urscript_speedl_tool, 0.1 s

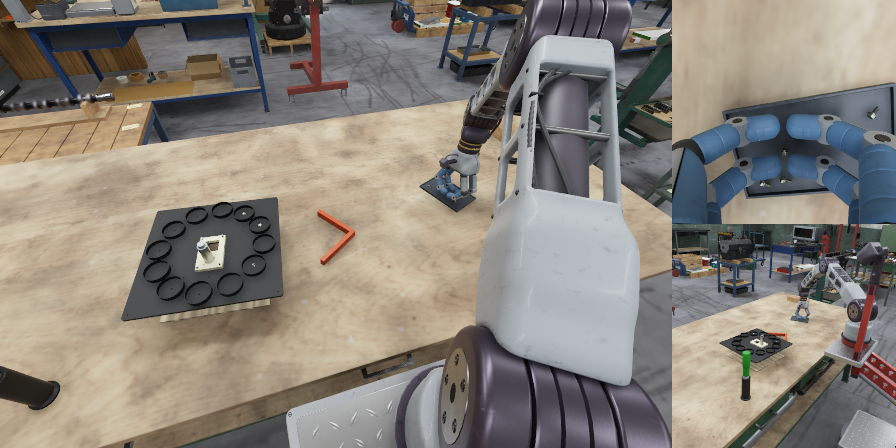R 355 599 660, -7 99 -15, -47 10 87, 4, tips 19 -10 130, 18 10 130, -18 10 131, -18 -10 130. Base. Head -16 48. Camera 614, 0 74 67, 100 0 0

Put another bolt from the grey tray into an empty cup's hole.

speedl(in_tool([0.029, -0.005, 0.015, 0.00, -0.07, -0.13]), a=5)
rq_move(246)
set_thumb([0.000, 0.000, 0.000])
set_index([0.000, 0.000, 0.000])
set_middle([0.000, 0.000, 0.000])
set_ring([0.000, 0.000, 0.000])
set_base([0.000, 0.000, 0.00])
set_head([0.00, 0.00])
